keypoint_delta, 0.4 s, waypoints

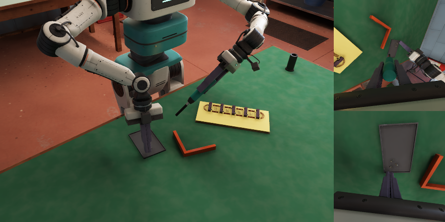R -60 816 778, 9 95 -28, 95 1 31, 0. L 146 657 941, -67 70 -23, -41 -61 -68, 35. Base. Camera 854, 1 63 78, 100 -1 0

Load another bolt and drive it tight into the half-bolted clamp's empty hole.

R491506513523489475527489487 L500499500504505507496493493
